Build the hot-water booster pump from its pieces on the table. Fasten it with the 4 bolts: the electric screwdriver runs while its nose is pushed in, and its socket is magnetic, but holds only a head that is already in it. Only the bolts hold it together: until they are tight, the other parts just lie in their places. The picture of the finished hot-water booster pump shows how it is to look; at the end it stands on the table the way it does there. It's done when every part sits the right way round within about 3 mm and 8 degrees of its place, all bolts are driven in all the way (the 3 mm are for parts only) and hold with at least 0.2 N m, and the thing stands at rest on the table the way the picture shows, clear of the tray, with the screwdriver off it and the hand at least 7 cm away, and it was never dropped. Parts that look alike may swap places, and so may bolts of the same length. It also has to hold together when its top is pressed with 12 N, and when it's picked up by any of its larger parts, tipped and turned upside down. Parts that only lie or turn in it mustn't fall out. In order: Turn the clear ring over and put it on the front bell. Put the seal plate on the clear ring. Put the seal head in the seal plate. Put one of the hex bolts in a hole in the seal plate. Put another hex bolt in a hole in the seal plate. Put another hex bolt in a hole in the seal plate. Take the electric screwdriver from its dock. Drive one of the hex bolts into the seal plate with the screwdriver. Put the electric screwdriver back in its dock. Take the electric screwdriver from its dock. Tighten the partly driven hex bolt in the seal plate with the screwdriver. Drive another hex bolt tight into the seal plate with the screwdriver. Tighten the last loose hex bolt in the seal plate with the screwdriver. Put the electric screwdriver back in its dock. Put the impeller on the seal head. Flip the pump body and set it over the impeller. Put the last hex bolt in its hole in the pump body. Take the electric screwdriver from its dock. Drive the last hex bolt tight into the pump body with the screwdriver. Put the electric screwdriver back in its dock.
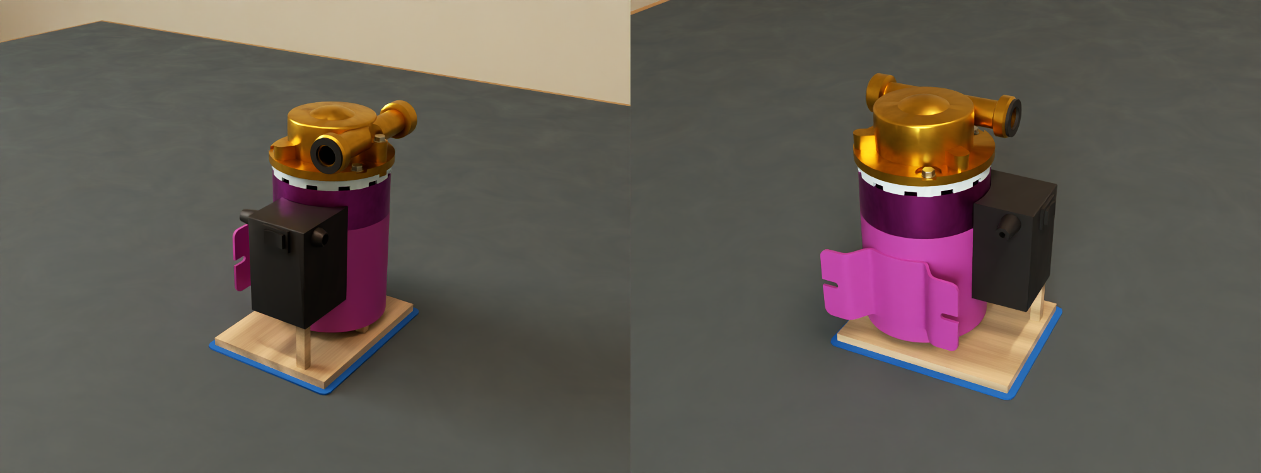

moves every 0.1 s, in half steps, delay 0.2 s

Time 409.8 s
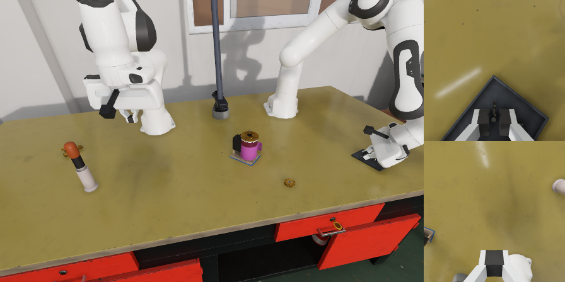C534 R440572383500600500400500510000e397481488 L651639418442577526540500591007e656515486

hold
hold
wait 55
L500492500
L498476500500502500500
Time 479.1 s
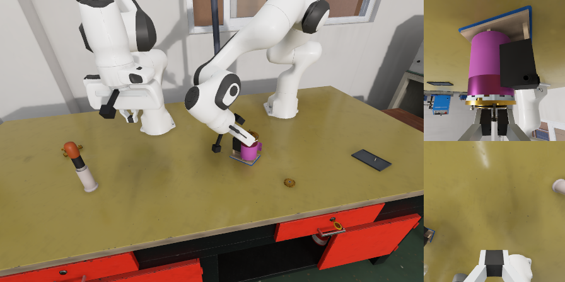C534 R440572383500600500400500510000e397481488 L526612421558573537446500584006e574510464

hold
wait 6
L500504500
L500508500500498502500
L500508500
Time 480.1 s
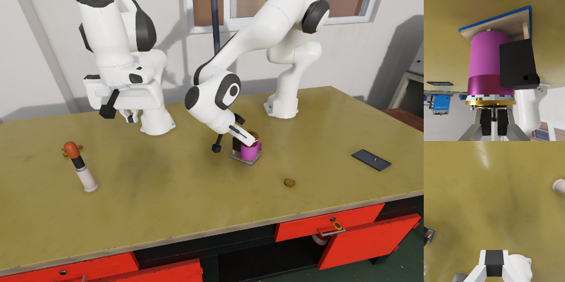C534 R440572383500600500400500510000e397481488 L526612421558573537446500584006e574510464

hold
hold
hold
hold
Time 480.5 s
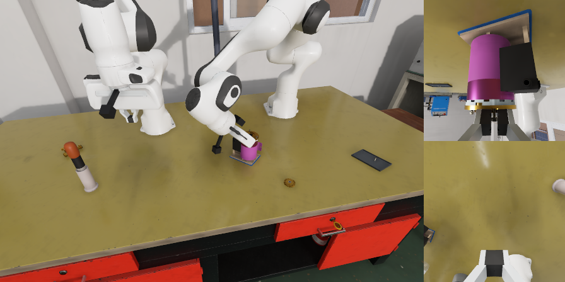C534 R440572383500600500400500510000e397481488 L526613421557573538446499584006e574510464

hold
hold
hold
hold
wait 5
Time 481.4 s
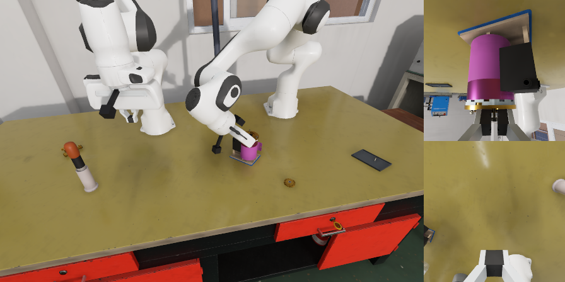C534 R440572383500600500400500510000e397481488 L526613421557573538446499584006e574510464

hold
hold
L500500500500500500508
hold
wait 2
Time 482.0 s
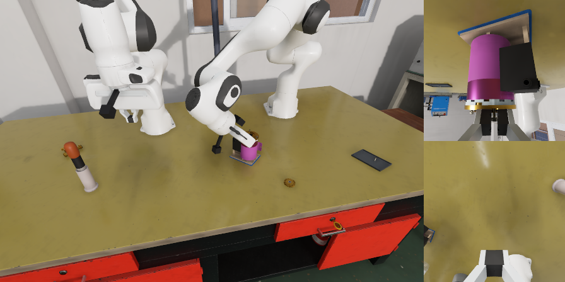C534 R440572383500600500400500510000e397481488 L526613421557573538446499584009e574510464

hold
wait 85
R492500501500502500514 L496496498
R472502502500504502508e499500510 L487484491
R448502501500508502518 L485468485498496502500
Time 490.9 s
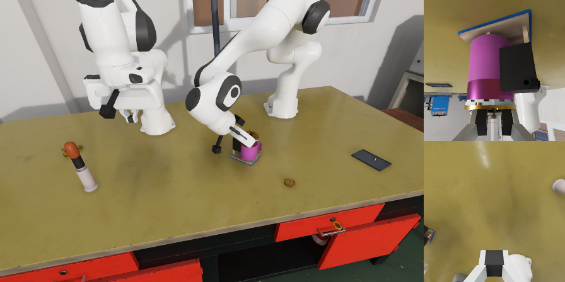C534 R440572383500600500400500510000e397481488 L526613421557573538446499584014e574510464

R422504501502514506500e489504519 L497450484494486506500
R400508503503518510517 L523446486493476509500
R390514503501520512500e499500516 L560464500491470511500
R386516502501524510529 L589482512491466511500
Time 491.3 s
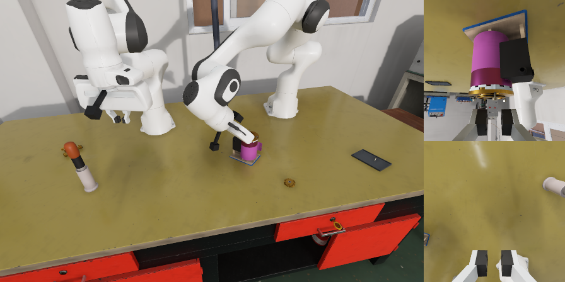C534 R427573384497600501402497518014e394481492 L525605418552576539440500580014e577506466

R390514503500526504500e497502514 L601486513489462511500
R392512507498526496516 L601484511485460509500
R394508509495524490500e485506521 L601476507482456507500
R402514509495520490500 L598468503480454507500
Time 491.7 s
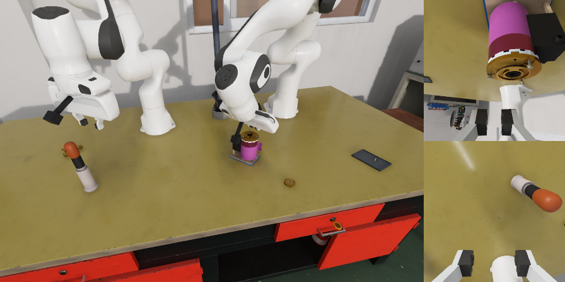C534 R403576385493600503407493535050e393482495 L543601420535583544421501562014e589492478

R424536505498516494500 L594466498478452507500
R450552503498510496500e508496475 L588468496476452506500
R476550504498506500500 L584466496476454504500
R492536503 L582460497474454502500
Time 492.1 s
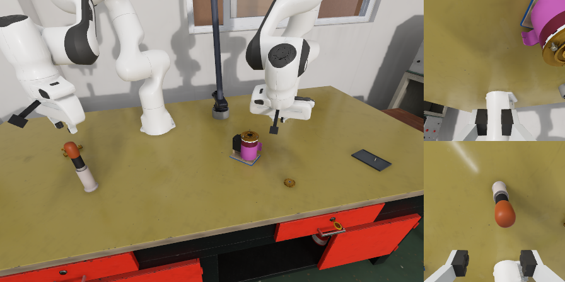C534 R384582386500600501412500548054e392482494 L564594420516591539405503531014e594482496

R502518500 L584458496474454502500
L588460494474454502500
L592460494476456500500
L596462496478460499500
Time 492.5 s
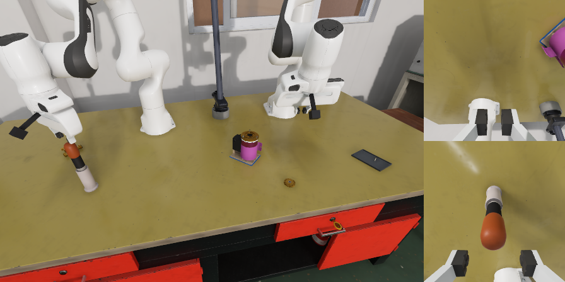C534 R382588387500600500413500550054e393482492 L582586419502597524400504495014e594478513

L602462497482462497500
L604466499484466497500
L598470499486470495500
L586474498490474495500
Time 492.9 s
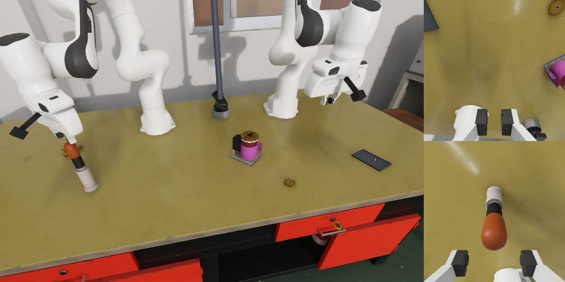C534 R382588387500600500413500550054e393482492 L604577418498600509407501464014e593477523

L566482498492478495500
L544488497494484496500
L520496499
L504500500
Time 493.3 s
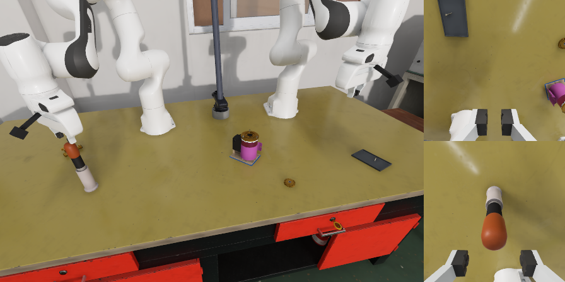C534 R382588387500600500413500550054e393482492 L621572418499600500415500447014e593477526

L498500500500500498500
hold
L500500500
hold
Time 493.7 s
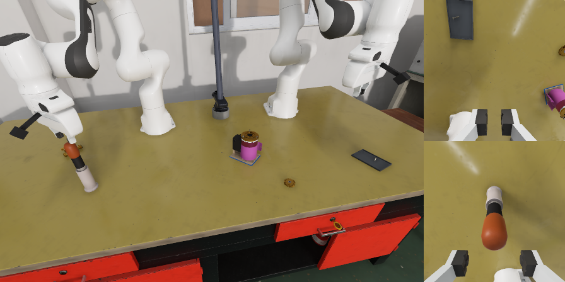C534 R382588387500600500413500550054e393482492 L622572418500600500416500446014e593477526

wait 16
R500502500
R502518500
R502536498
R500546500e525494458
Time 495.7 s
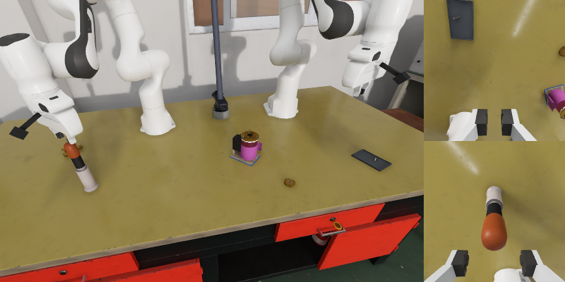C534 R382589386500600500413500550054e394482490 L622572418500600500416500446014e593477526

R500546502
R500542502
R498532498
R498516498
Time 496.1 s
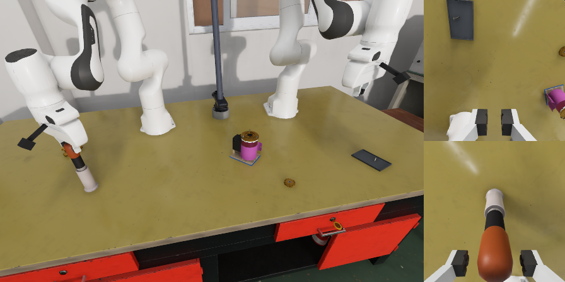C534 R382599387500600500413500550054e399481482 L622572418501600500416500446014e593477526

hold
hold
hold
hold
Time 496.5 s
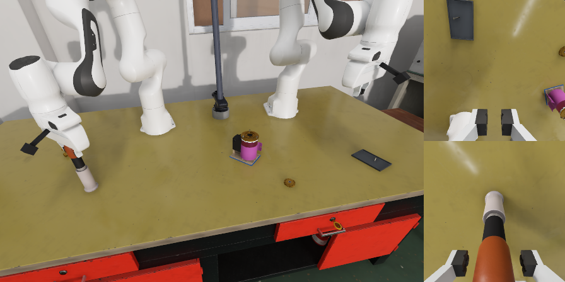C534 R382601386500600500413500550054e400481480 L622572418500600500416500446014e593477526

R500500500500500500460
R500500500500500500460
R500500500500500500460
R500500500500500500460
R500500500500500500465
hold
